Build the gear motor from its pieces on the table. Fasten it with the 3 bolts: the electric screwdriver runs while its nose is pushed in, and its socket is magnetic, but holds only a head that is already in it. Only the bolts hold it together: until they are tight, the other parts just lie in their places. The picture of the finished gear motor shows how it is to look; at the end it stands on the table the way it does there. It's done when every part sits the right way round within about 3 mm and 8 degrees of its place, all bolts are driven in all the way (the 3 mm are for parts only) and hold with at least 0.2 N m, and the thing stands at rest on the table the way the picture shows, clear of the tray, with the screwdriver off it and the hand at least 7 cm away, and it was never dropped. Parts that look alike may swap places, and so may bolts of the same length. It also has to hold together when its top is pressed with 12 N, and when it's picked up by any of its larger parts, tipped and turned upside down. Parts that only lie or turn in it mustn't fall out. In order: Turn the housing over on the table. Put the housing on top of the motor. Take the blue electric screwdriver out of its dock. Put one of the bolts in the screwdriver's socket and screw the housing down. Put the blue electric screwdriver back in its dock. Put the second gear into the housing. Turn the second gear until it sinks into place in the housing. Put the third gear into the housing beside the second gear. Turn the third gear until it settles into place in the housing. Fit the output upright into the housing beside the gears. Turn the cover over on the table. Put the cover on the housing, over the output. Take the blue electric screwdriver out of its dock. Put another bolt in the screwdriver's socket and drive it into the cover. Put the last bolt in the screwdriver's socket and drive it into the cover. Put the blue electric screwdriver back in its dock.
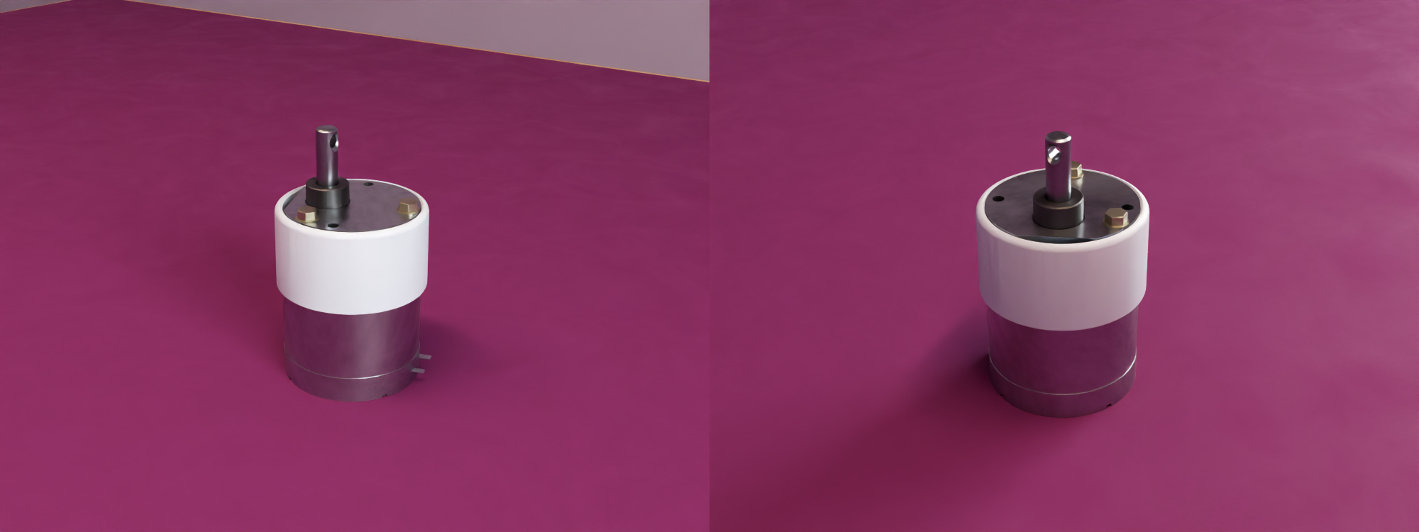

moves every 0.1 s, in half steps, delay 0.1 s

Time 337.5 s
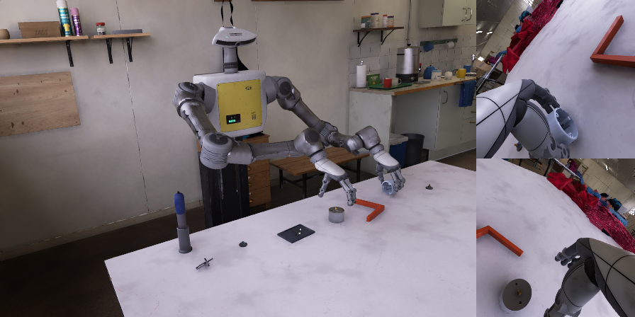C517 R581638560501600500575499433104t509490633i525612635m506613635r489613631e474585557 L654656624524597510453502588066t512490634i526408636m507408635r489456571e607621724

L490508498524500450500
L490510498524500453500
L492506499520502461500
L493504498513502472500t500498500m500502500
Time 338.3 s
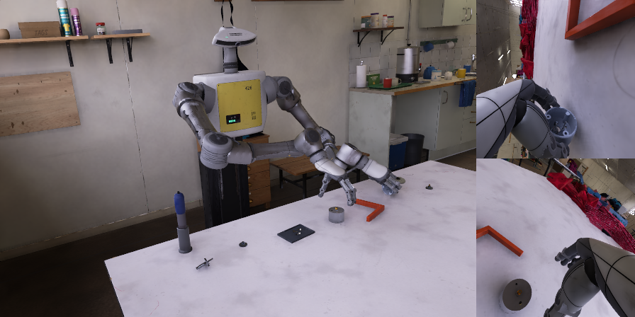C517 R581638560501600500575499433104t509490633i525612635m506613635r489613631e474585558 L653658623565570529455504589060t512487634i526411636m507411636r489456571e602627717

Lt501487499i499504500m500506499r500500497
Lt501483498i499507499m499509498
Lt501484498r500500497
Lt501482498i500509499m500511498r500500497
Lt501482497r500500497
Lt501482497r500500497
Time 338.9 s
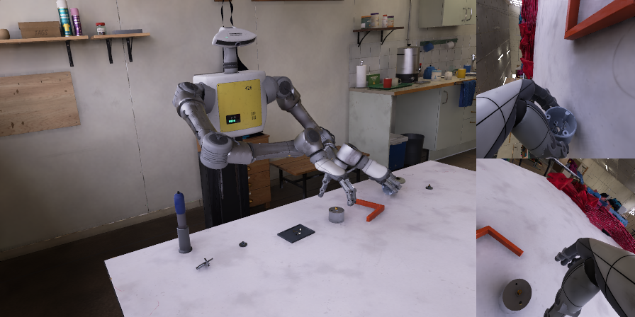C517 R581638560501600500575499433104t509490633i525612635m506613635r489613631e474585558 L653658623565570529455504589057t513485634i526412635m507412635r489456567e602627717

Lt501482497r500499497
Lt500482497r500499497
Lt500482498r500499497
Lt500482498r500499497
Lt500482498
Lt500482497r500499499
L498494501t500482497r500499499
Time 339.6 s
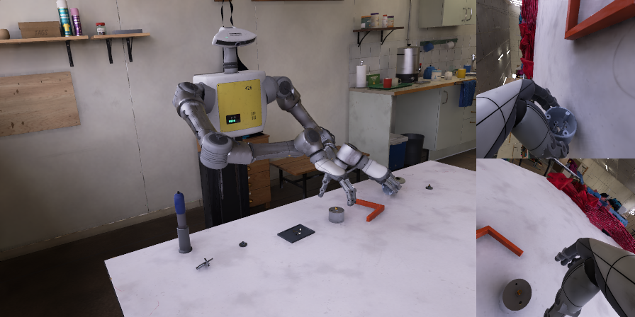C517 R581638560501600500575499433104t509490633i525612635m506613635r489613631e474585558 L653658623565570529455504589057t513485634i526412635m507412635r489454561e602627717

L498490501t500482497
L498486501496500508500t500482497
L500482503491500520500t500482497
L503480503485500533500t500482498
